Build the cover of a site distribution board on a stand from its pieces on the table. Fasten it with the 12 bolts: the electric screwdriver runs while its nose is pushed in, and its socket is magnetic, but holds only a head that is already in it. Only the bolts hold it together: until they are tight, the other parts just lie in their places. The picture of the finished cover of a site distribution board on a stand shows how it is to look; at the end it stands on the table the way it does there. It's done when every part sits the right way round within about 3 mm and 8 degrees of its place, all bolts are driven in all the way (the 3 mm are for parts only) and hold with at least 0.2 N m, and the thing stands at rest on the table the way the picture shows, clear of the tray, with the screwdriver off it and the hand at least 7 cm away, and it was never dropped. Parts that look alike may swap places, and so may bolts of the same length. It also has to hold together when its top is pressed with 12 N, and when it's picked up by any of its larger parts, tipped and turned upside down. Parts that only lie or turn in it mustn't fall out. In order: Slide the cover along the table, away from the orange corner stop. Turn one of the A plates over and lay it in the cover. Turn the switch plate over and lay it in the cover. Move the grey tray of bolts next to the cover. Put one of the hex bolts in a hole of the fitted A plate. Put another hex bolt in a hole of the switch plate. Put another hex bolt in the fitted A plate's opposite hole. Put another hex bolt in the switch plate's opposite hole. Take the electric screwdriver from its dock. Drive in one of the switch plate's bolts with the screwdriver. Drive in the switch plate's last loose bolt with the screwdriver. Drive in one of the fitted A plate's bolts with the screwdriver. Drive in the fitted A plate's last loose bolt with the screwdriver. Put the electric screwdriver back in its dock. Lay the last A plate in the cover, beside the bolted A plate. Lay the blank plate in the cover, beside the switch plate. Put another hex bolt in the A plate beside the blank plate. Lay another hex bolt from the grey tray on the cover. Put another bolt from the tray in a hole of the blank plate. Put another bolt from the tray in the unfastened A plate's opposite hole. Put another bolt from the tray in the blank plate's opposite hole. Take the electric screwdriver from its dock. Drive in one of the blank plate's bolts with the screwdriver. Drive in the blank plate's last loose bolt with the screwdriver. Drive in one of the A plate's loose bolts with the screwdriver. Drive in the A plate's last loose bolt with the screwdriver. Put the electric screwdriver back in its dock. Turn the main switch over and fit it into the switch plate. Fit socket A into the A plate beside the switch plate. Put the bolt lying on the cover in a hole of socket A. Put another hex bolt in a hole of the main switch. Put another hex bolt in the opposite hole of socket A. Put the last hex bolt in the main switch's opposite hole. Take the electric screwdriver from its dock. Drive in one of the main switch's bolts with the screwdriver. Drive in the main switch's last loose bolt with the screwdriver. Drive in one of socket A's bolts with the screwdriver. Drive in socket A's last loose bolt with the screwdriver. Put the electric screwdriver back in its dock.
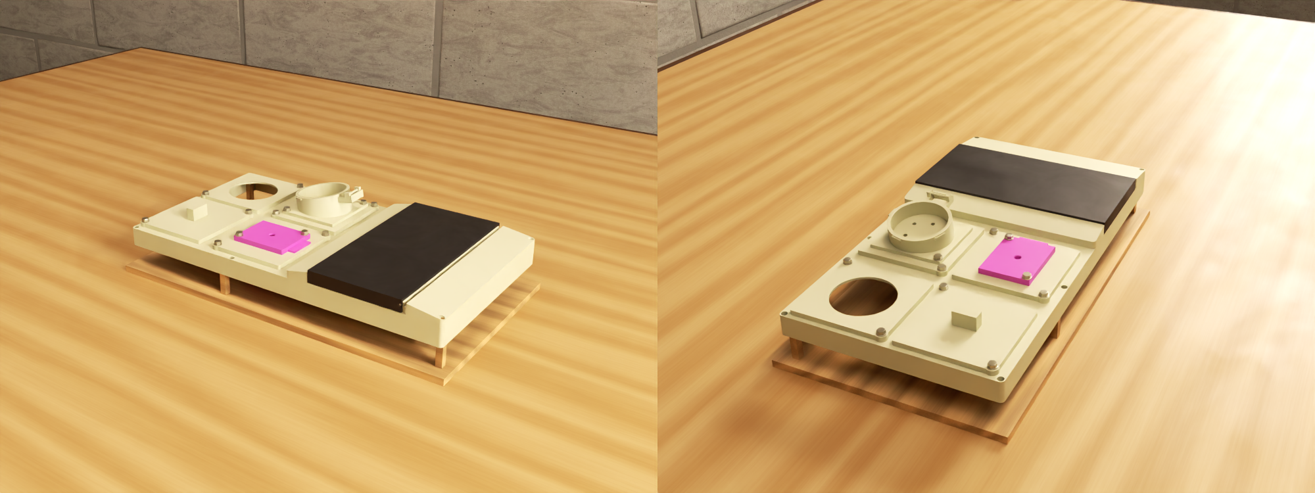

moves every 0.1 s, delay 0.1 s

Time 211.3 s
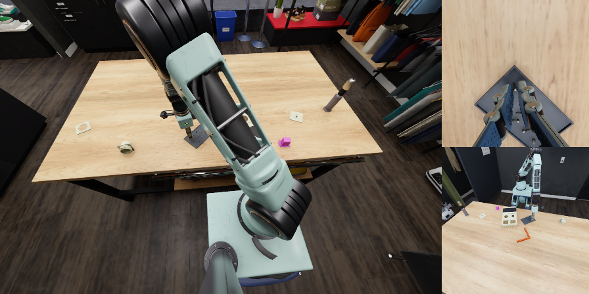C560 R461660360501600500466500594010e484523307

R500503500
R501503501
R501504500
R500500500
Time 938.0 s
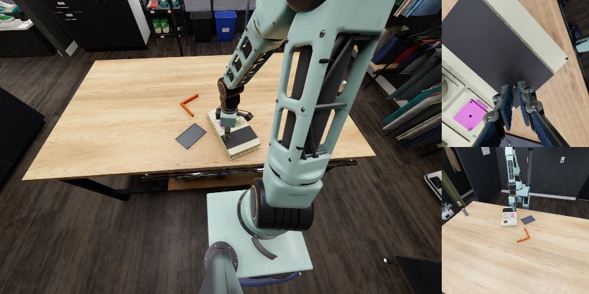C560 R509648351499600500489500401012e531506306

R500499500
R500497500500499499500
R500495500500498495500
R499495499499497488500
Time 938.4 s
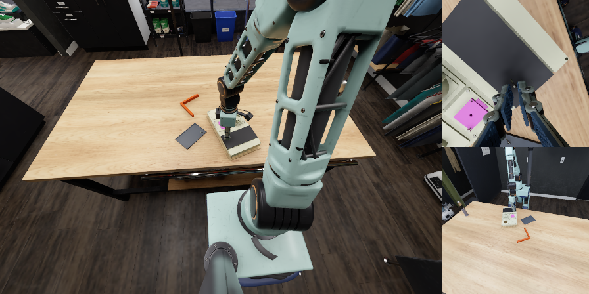C560 R509647351501600500490500401012e531506305

R498496498498495481504
R499498498499492474500
R499499500500491469510
R499500500501490467500
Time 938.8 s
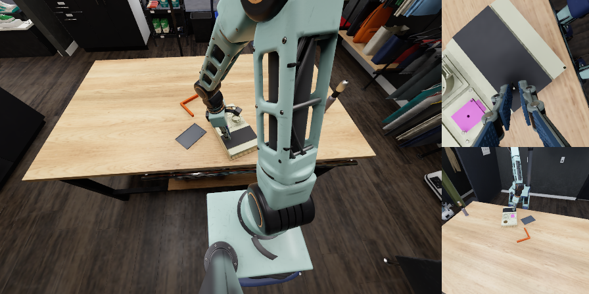C560 R508646350525597499498500400015e519508307

R499500500502490468505
R499500499504490468500
R498500499505491469500
R498500499506491469503
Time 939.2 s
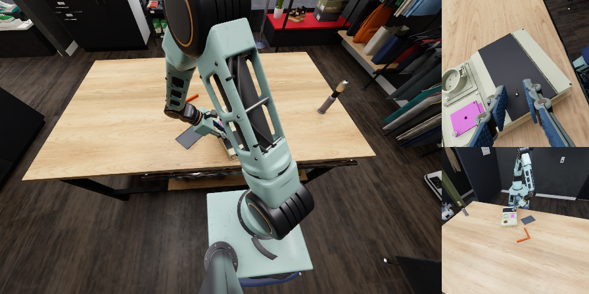C560 R509646350571570511514501401029e496520313

R499500499506490469500
R498500499507491471500
R498500499506492476500
R499500499504494484500
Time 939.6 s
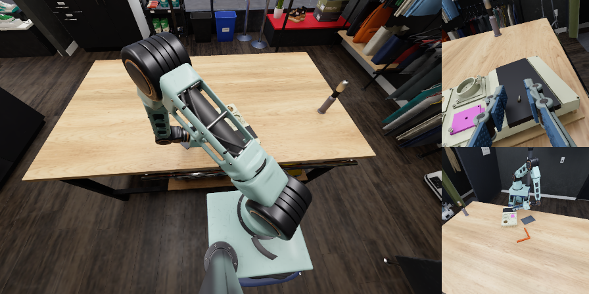C560 R508645350591531526527501404032e473540314

R500500499503497492500
R500500500501499497500
R500500500500500499500
R500500500
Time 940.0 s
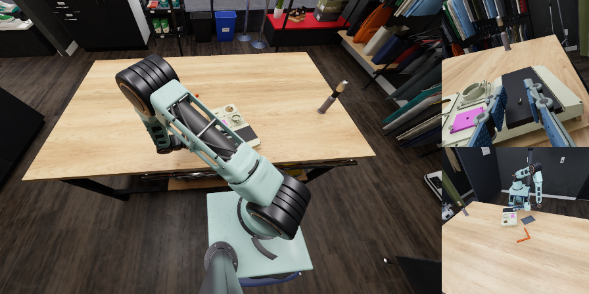C560 R508645350593520531531501405032e466549312

hold
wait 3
R500500500500501500490
R500502500500505500500
R500504500500509500483
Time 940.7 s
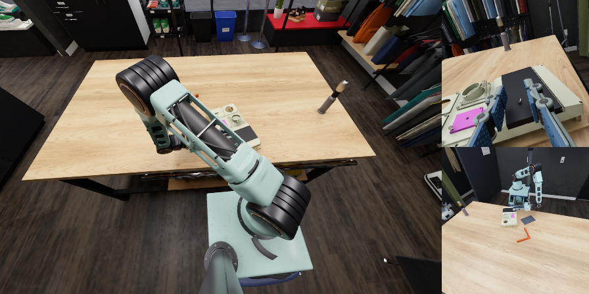C560 R508645350593520531531501405032e466549313

R500505500500511500500
R500504500500510500500
R500504500500506500500
R501503500
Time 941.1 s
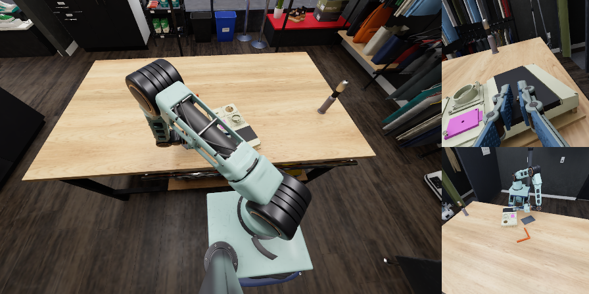C560 R508647350597519517517501401012e467553317

R501503500
R500503500
R499503500
R499504500
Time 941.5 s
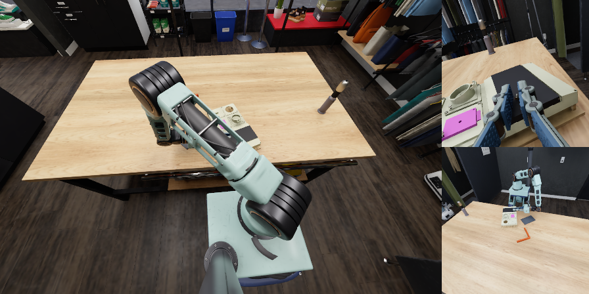C560 R508648350597519515515501401012e467555318

R500504501
R500503501
R500500500
hold
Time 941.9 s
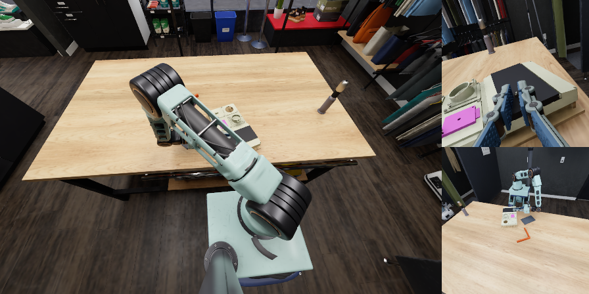C560 R508649350597519515515501401012e467556318

hold
hold
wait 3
R500500500500500500488
hold
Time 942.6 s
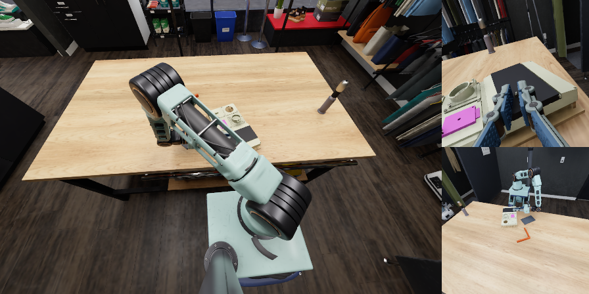C560 R508649350597519515515501401012e467555318

hold
hold
hold
hold
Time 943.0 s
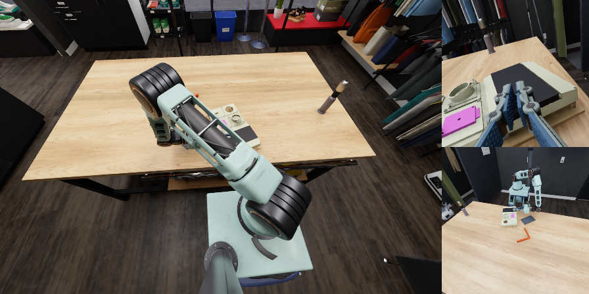C560 R508649350597519515515501401006e467555318

hold
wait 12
R500498500
R500495500
R502489503500501502500
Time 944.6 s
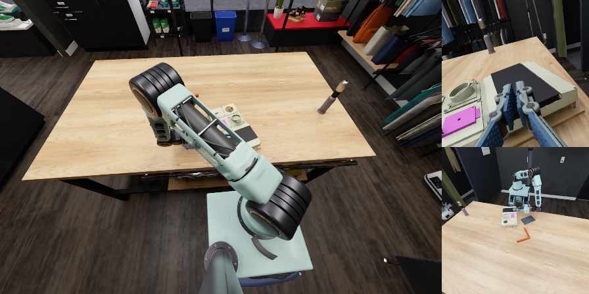C560 R508649350597519515515501401006e467555318

R505483506499501505500
R512478513498501509500
R517477520498501513500
R521479525498502517500
